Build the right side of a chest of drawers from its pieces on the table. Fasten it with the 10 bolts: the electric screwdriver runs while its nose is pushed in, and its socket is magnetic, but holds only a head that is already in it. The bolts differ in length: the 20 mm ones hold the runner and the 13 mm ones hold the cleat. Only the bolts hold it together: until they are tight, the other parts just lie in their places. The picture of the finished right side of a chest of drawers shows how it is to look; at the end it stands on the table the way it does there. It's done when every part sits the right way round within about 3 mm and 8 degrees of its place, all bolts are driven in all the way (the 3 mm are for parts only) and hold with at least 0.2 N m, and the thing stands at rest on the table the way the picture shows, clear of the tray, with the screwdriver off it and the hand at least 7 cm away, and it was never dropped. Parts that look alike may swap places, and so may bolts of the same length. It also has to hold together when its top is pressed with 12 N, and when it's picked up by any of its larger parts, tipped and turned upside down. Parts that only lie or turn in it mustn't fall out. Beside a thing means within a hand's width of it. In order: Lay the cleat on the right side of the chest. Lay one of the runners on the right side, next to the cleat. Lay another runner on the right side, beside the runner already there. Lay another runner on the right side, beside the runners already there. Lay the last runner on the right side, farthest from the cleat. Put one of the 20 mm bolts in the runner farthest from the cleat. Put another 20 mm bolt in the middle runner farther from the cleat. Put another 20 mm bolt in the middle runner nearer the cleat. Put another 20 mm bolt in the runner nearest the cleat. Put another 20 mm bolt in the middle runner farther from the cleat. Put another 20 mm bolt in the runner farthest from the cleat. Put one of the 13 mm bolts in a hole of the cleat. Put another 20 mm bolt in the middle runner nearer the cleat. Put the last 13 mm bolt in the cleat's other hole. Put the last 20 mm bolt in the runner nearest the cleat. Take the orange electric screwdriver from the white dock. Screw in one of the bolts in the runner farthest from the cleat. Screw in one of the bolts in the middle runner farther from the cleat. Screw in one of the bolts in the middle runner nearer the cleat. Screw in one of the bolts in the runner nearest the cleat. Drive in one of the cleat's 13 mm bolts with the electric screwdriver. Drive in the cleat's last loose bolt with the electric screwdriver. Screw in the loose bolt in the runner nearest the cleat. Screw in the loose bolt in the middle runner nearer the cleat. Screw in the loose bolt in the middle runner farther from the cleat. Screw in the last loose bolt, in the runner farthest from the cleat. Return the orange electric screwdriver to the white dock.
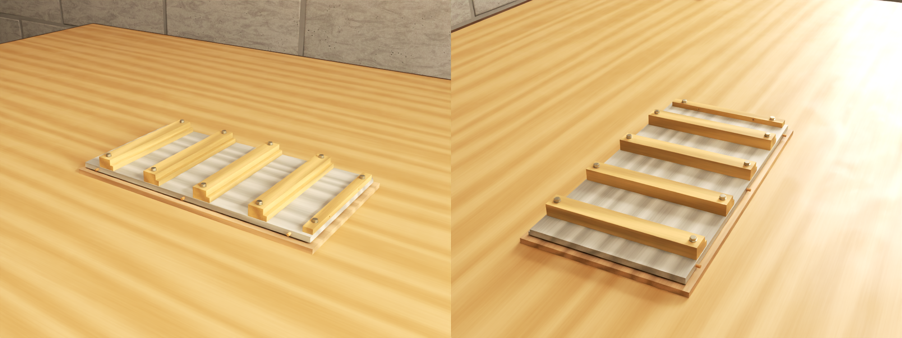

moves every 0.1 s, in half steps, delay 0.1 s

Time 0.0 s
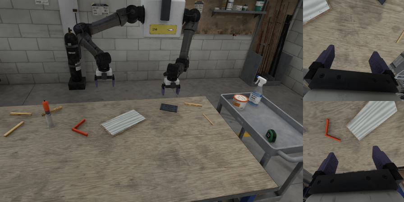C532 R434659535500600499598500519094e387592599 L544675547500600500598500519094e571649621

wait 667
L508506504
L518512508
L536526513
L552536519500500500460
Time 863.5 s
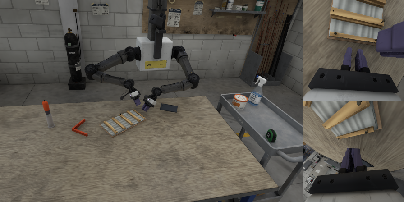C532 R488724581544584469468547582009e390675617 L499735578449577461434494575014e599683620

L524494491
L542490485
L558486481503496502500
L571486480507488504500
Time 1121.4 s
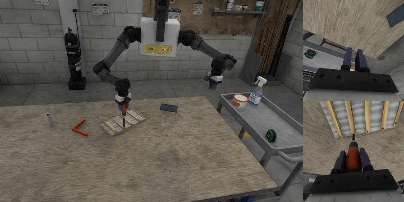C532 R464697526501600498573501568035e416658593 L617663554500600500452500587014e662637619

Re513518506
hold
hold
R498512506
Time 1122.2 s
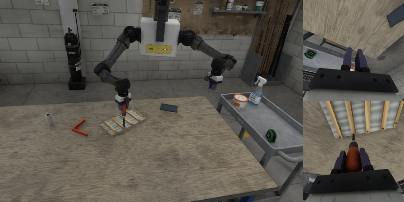C532 R464697526501600498573501568035e417660593 L617663553500600500452500587014e662637619

R499512504
hold
hold
hold
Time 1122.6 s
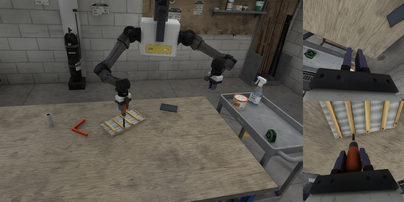C532 R464697526501600498573501568035e417660593 L617663554500600500452500587014e662637619

R498512506
hold
hold
hold
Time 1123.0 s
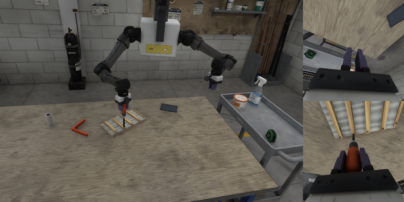C532 R464697526501600498573501568035e417660593 L617663554500600500452500587014e662637619

hold
hold
hold
R498512506
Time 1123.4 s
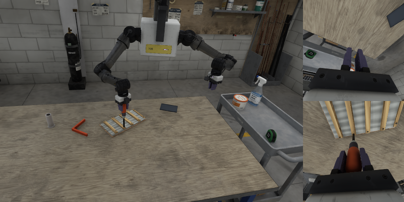C532 R464698526501600498573501568035e417660593 L617663554500600500452500587014e662637619

hold
hold
hold
hold
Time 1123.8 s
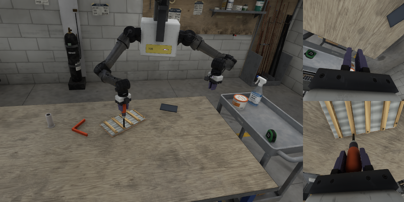C532 R464698526501600498573501568035e417661594 L617663554500600500452500587014e662637619

R499512504
hold
hold
hold
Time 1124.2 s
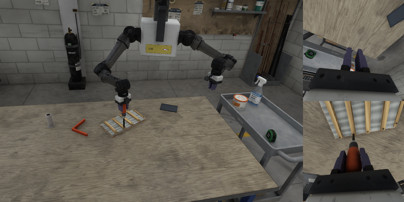C532 R464698526501600498573500568035e418661593 L617663553500600500452500587014e662637619

R498512506
hold
hold
hold
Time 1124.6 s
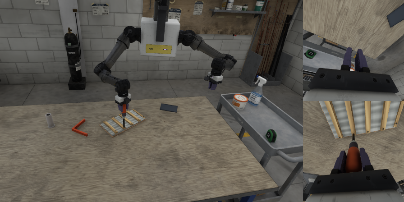C532 R464698526501600498573501568035e418661593 L617663554500600500452500587014e662637619

R500512506
hold
R498512506
hold
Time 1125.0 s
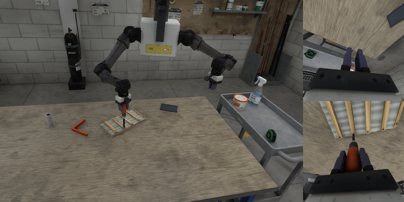C532 R464698526501600498572501569035e418661593 L617663553500600500452500587014e662637619

R498512506
hold
Re515520506
hold
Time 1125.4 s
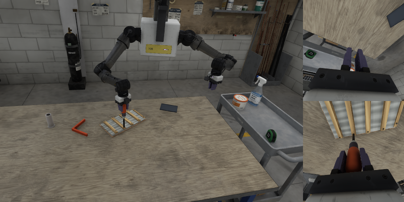C532 R464698526501600498573501568035e418662594 L617663553500600500452500587014e662637619

hold
hold
hold
hold
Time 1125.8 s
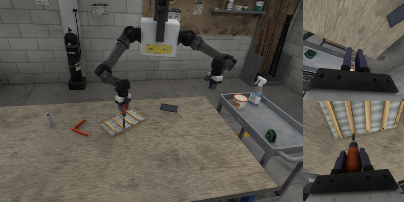C532 R464698526501600498573501568035e419663594 L617663553500600500452500587014e662637619

R499510504
R499510502504500501500
R495508496507500498500
R488506490510500493500
R482506484514500487500
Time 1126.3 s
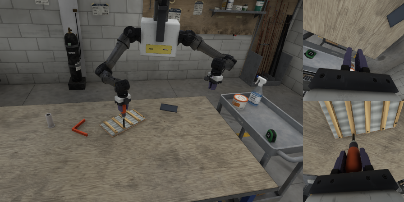C532 R463698524504600502573496568035e420662593 L617663554500600500452500587014e662637619

R478510481517500486500
R478512481517500484500
R478512481517500484500
R478512481517500484500
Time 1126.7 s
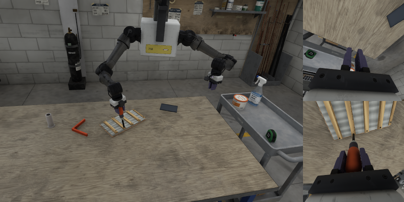C532 R458699519517598514571478567035e422659589 L617663554500600500452500587014e662637619

R478512481515500485500
R483506487512500489500
R486498490509500492500
R491488495
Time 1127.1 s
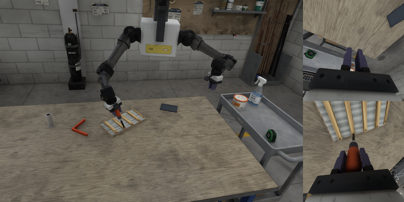C532 R454699516526594523569466564035e424657585 L617663554500600500452500587014e662637619

R495476496499500502500
R497472497493500510500
R497474495487498515500
R499480498482500518500
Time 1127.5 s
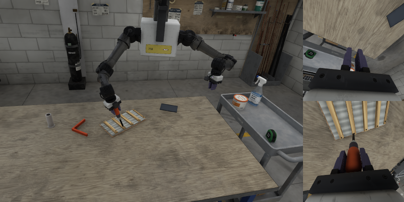C532 R454694515520596518570473566035e422655585 L617663554500600500452500587014e662637619

R501486498482500518500
R500492500482500518500
R501496498482500518500
R501500498485500516500
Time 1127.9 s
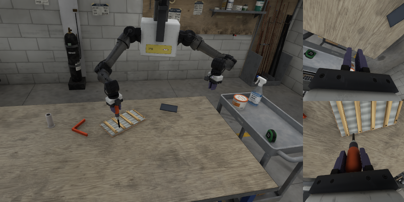C532 R454693515506600505573492568035e420656588 L617663554500600500452500587014e662637619

R500500500488500511500
R498500499494500507500
R498498499
hold
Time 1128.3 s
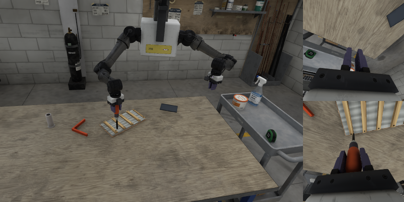C532 R453693515500600500573500569035e419656588 L617663554500600500452500587014e662637619

hold
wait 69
R499498498
R494500492
R491502489
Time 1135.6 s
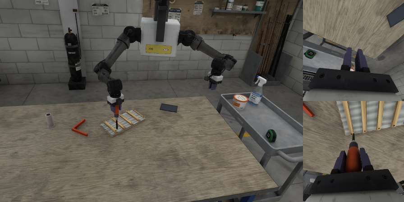C532 R453693514500600500573500568035e419656588 L617663554500600500452500587014e662637619

R491502489
R494502492
R497506495
R499508498
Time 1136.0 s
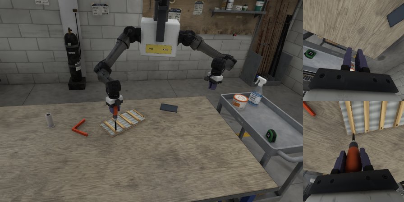C532 R452694513500600500573500568035e419656588 L617663554500600500452500587014e662637619

R500510500
R500508500
R500508500
hold
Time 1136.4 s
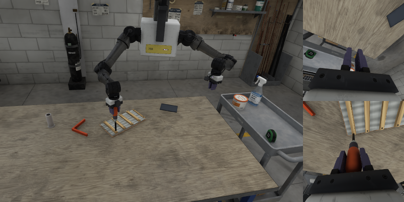C532 R451695513501600500573499569035e420656588 L617663554500600500452500587014e662637619

R499506502498500501500
R499506502
R499506502
R499508504
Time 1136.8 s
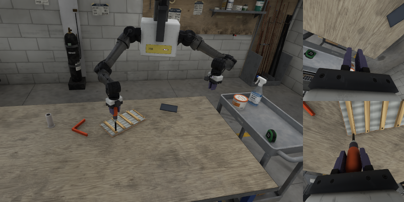C532 R452695513500600500573500569035e420656588 L617663554500600500452500587014e662637619

hold
R498508506
R498510506
hold
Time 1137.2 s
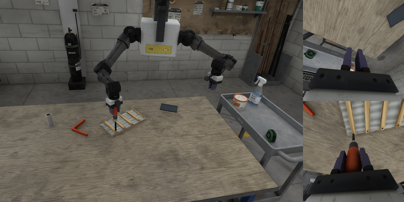C532 R451696513501600499573500569035e419656589 L617663554500600500452500587014e662637619

R499510504
R501510504
R501510504
R499510504
